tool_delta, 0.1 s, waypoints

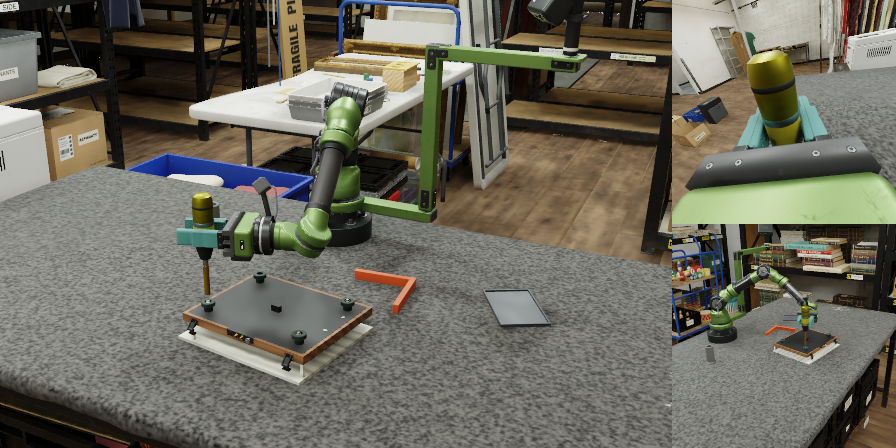R -257 530 1312, -99 0 11, 11 0 99, 41. Camera 731, 0 36 93, 100 -1 0

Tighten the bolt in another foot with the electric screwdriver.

R496500499500500500490
